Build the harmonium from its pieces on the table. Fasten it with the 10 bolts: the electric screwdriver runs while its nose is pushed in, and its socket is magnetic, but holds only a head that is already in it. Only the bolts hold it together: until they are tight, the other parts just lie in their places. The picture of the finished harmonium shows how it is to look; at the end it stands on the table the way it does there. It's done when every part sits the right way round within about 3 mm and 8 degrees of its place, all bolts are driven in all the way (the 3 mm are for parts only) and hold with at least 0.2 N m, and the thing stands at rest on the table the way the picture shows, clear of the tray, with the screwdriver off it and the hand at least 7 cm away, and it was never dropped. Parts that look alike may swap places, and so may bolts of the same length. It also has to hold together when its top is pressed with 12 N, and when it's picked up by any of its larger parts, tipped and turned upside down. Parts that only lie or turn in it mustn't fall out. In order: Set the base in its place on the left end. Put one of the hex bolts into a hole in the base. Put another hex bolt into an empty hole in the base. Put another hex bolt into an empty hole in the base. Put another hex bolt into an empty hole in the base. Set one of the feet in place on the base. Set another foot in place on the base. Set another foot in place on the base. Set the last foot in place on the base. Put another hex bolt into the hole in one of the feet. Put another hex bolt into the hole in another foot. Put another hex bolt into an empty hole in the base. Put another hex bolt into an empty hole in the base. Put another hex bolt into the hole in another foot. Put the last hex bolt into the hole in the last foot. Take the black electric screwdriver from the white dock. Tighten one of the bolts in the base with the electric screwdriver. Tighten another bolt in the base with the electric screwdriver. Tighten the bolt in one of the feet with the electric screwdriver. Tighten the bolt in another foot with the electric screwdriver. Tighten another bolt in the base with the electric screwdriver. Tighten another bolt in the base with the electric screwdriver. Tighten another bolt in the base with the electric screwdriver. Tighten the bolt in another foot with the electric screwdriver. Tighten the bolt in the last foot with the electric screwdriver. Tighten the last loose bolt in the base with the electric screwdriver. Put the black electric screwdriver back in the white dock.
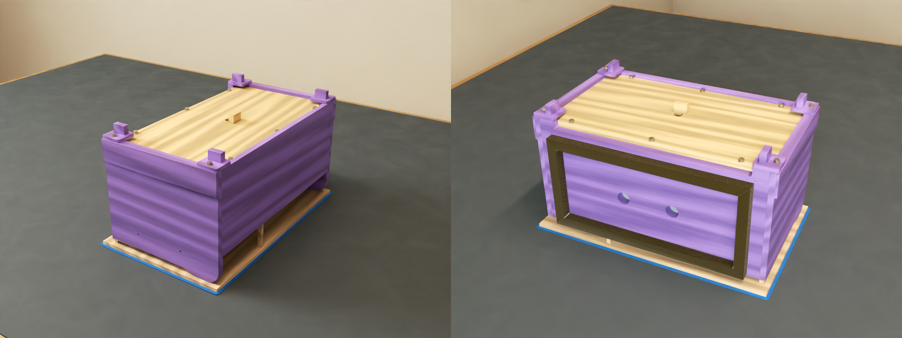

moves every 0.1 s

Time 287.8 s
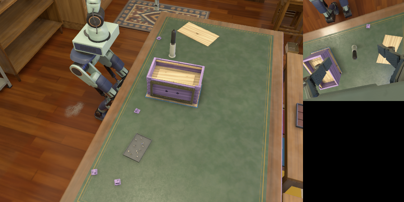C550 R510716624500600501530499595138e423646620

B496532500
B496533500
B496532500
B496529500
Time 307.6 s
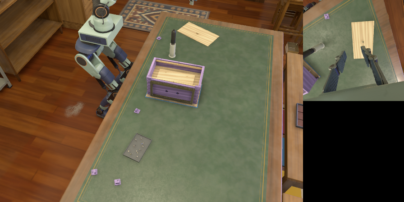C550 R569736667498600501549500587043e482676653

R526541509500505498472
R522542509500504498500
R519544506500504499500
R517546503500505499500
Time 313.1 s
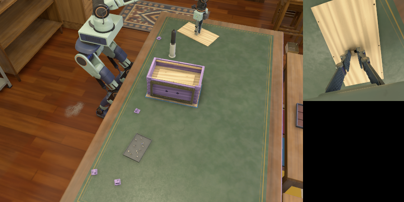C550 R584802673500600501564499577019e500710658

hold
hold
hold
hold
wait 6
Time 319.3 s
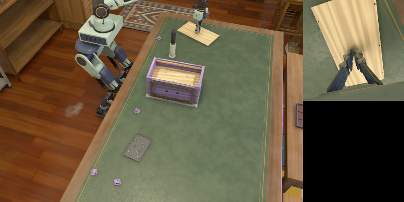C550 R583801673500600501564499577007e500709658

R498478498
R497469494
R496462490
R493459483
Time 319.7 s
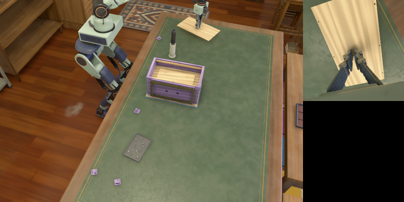C550 R582789670500600501564499577007e497701656

R492459476
R488462470500502501500
R485466465500505501500
R485471461500509500500
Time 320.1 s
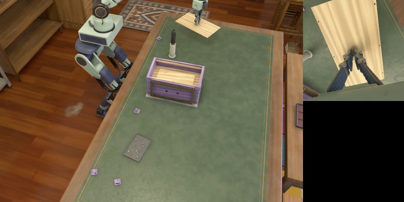C550 R577770656500600501568499573007e491688650

R486475458500514500500
R486480457500519501500
R486482456499523501500
R485483455499527501500
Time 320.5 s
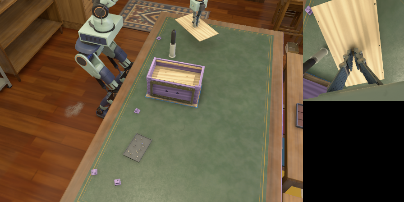C550 R572763639500600501585499553007e485678643

R483484456500529500500
R482487456500530500500
R481488457499531501500
R483490457499531501500
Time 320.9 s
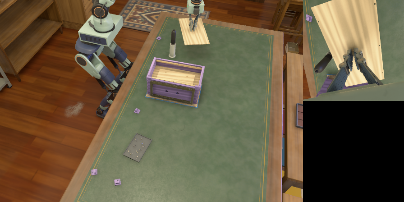C550 R564756619500600501600500509007e479672638

R484491456500530500500
R484493455500530500500
R483494455499530500500
R484496456499530500500
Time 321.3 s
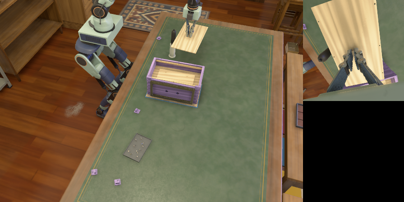C550 R557753596501600500590499457007e476670632

R484497454500531500500
R484497454500531500500
R484497454499530500500
R485497455499530500500
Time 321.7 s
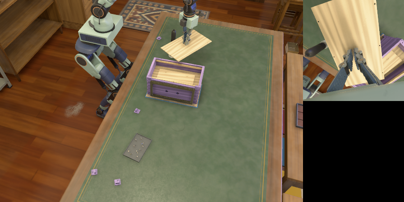C550 R550752575501600500560499420007e476672626

R487498454500531500500
R486500454500531500500
R484500454499530500500
R483501455499530500500
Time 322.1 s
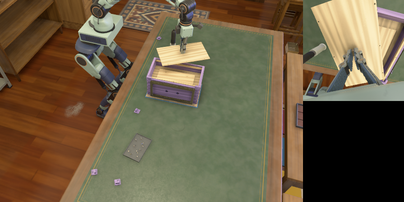C550 R543752554501600500517500401007e478677617

R483503457500530500500
R486506462500527500500
R489509469499522500500
R493511480499514500500
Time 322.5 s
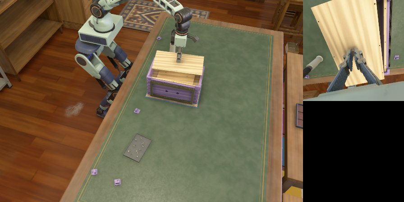C550 R537755539500600500479500402007e479683607

R496512490499507500500
R498509496499503500500
R499507499
hold
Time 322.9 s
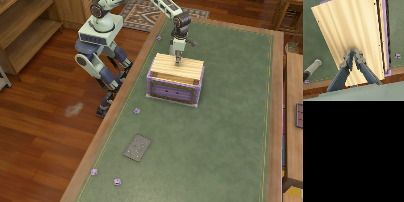C550 R536759537500600499475499403007e479684606

R500501500
hold
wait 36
R499500497
R498501493499501499500
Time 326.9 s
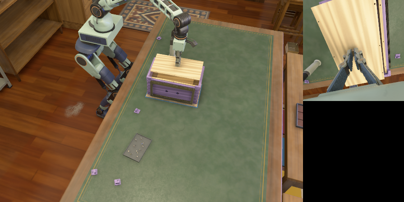C550 R536759536500600499475499403007e479685605

R497504488498501499500
R496505485497500499500
R497506487
R498505492
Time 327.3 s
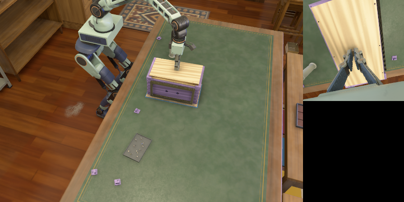C550 R534762530502600496475497403007e479686603

R499503498499500500500
R499501501
R498500503
R498500503
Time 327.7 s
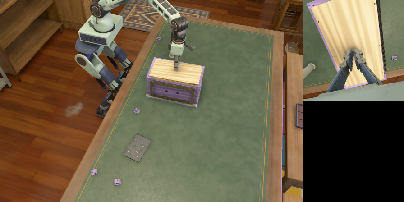C550 R534762531502600495475496403007e479685604

hold
R498501502
hold
R498502501502500501500
R498503501503500501500
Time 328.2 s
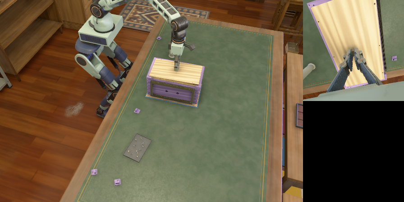C550 R534763531502600496475496403007e479685604

R499503502503500501500
R499502502503500501500
R499502502
R499502501
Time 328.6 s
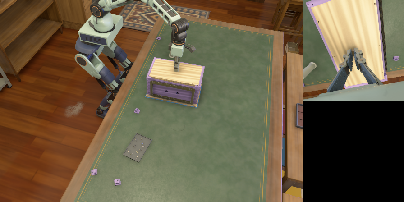C550 R534763530501600499475499403007e479688602

R500502500
R500502500501500500500
hold
hold
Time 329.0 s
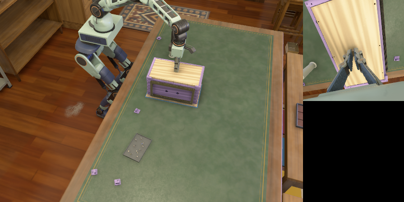C550 R534764530501600500475500403007e479689601

hold
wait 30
R500501500
R500502501
R500502501500500500515
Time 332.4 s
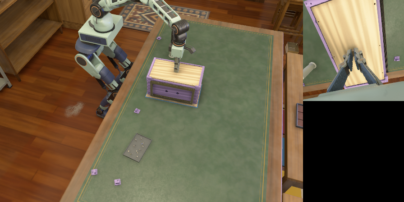C550 R534765530501600500475500403007e479689601

hold
hold
hold
hold
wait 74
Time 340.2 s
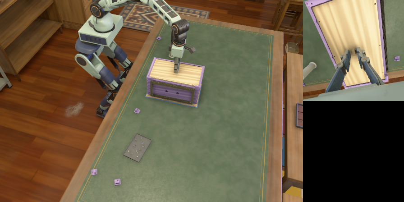C550 R534765531501600500475500403022e479689601

R500497499
R500491499e501492499
R500484500e501483500
R500479501e501477500
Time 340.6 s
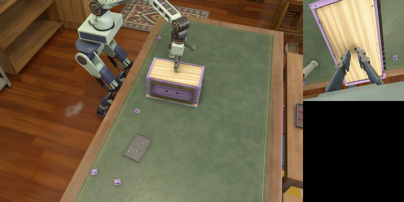C550 R534759530501600500475500403022e480685601

R500476501e500474500
R501471500e500470499
R500468499e501467499
R500466499e503463499
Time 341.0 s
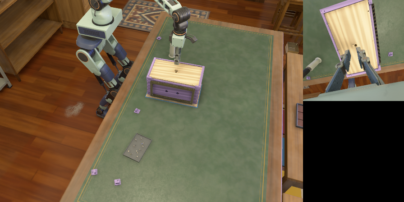C550 R534746531501600499475499403022e479674601

R500466500e504460499
R500466500e506457499
R500468499e508456499
R501471499e510457498
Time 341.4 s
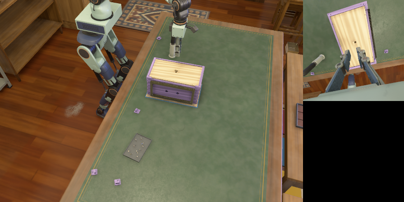C550 R534731531502600498475499403022e477661601

R501475499e511458498
R501480499e512461498
R501485499e512466498
R502491499e511473498
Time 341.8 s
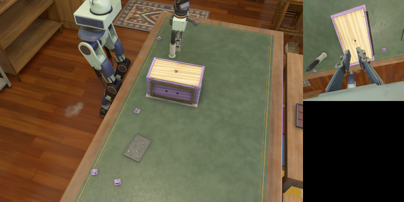C550 R534723531502600498475499403022e477652601

R501497499e510481498
Re508488499
hold
hold
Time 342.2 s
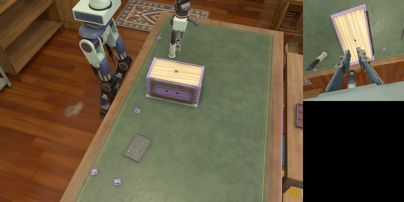C550 R534723530501600500475500403022e480647601

hold
hold
hold
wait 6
B500498500
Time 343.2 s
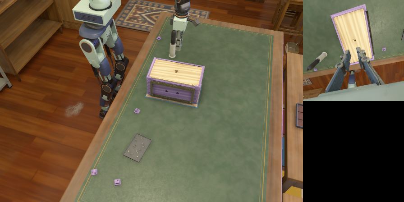C550 R534723531501600500475500403022e480647601

B501493500
B501486500
B501479500
B502474500
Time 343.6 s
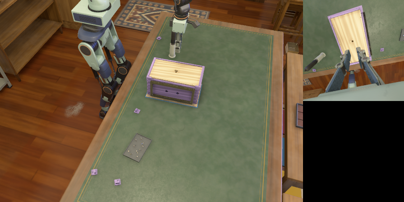C550 R533723525501600500475500403022e478647596

B502470500
B502468500
B502468500
B503470500
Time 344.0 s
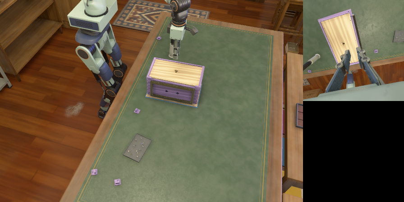C550 R529723512501600500475500403022e475647582

B502474500
B502479501
B501486501
B500493500
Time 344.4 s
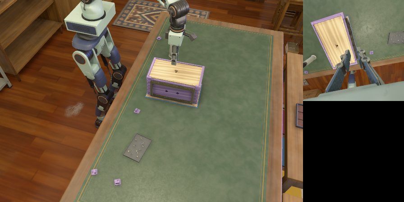C550 R527723502501600500475500403022e473647573

B500497499
B502496500
B503491500
B504486500
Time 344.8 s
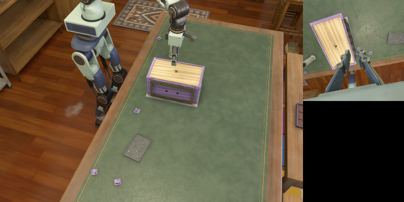C550 R527723500501600500475500403022e473647570

B506482500
B507478501
B508474501
B509471500
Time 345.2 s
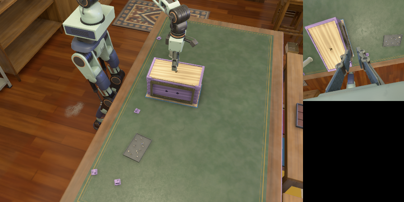C550 R527723491501600500475500403022e472647561

B510469500
B511467500
B512465500
B512464500
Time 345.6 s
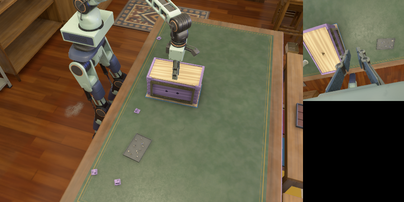C550 R527723475501600500475500403022e473647545

B512463501
R500500500 B512463501
B512464500
B512464500
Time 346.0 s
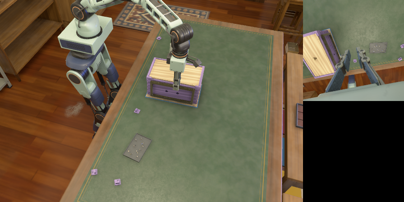C550 R527723458501600500475500403022e473647528

B511466500
B510468501
B509471501
B509474500
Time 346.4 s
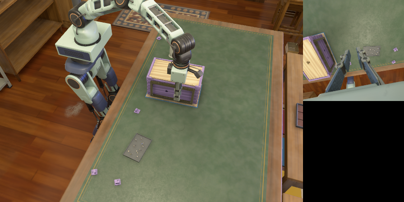C550 R528723443501600500476500403022e473647513

B508477500
B506480500
B505484500
B504489500
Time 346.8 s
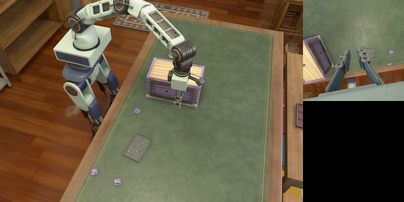C550 R527723434501600500476500403022e473647504

B502494500
hold
hold
hold
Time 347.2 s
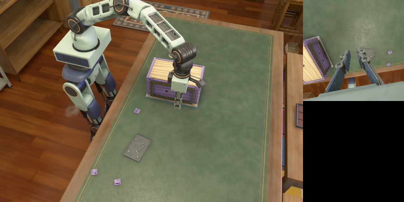C550 R527723432501600500476500403022e473647502

hold
hold
hold
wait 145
R497500500500497500500
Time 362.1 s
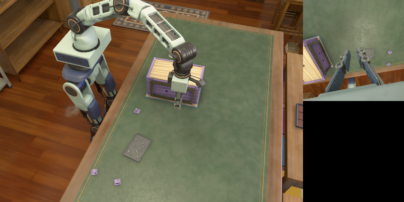C550 R528723432501600500476500403022e473647502

R494499500500493500500
R489498499500487500500
R483497498500481500500
R478497497500476500500
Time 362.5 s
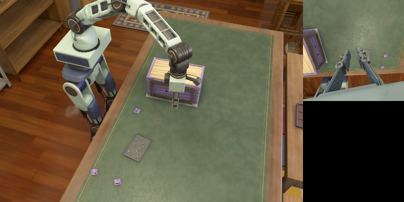C550 R523722432501600500495500400022e470643503

R476498497500472500500
R474500497500470500500
R474502499500470500500
R474504498500470500500
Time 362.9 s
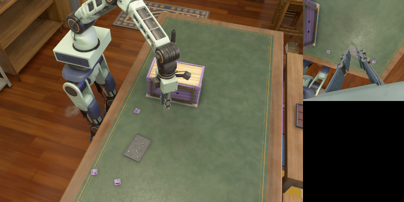C550 R512722431501600500539499408022e463635504

R477506497500471500491
R478509497500470501500
R478511497500470501500
R478513497500471500500
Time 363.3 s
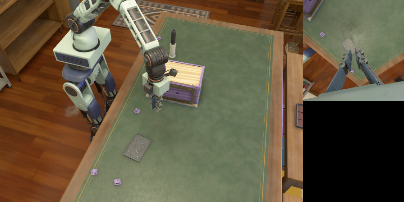C550 R502726431501600500575500434013e457631502

R478513496500470500500
R478514496500470500500
R480515497500471500500
R481517498500470500500
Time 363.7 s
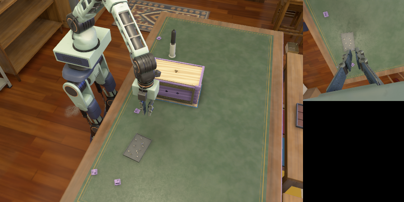C550 R493731430501600500595499469013e452628500

R484518498500470500500
R485520498500470500500
R486521498500471500500
R486523499499470500500
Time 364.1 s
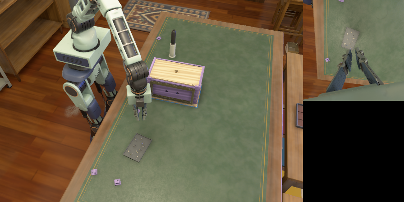C550 R485741429501600501598499519013e448629495

R486524500500470500500
R487523500500470500500
R489523499500470500500
R490523499500470500500
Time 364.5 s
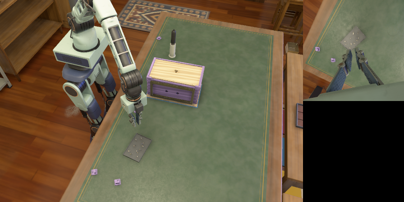C550 R479752429501600501579499562013e444631490

R491523499500471500500
R492524499499470500500
R493524499499470500500
R494524499500471500500
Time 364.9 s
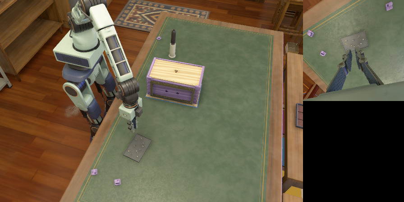C550 R475761429500600500548500588013e441635484

R495525499500471500500
R496526500500470500500
R496527501500470500500
R496526500500471500500
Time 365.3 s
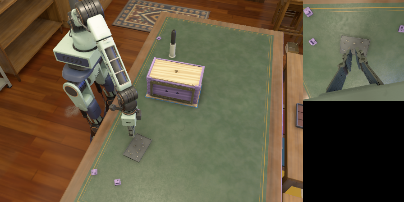C550 R472774428500600501499499600013e439641477

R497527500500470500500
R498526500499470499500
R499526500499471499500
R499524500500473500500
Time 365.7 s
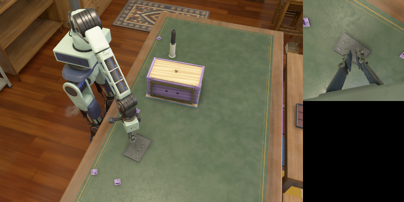C550 R471784428500600500459500591013e436649471

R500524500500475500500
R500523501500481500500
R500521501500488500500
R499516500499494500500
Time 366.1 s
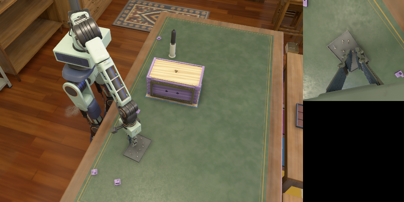C550 R471796427499600501430499572013e436657466

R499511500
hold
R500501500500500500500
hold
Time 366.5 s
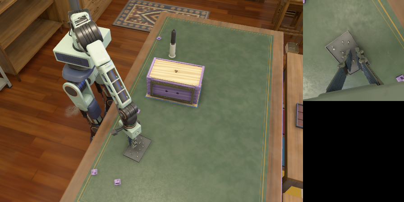C550 R471799427499600500429500570013e436658466

hold
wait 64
R500498499
R501495499
R504492501
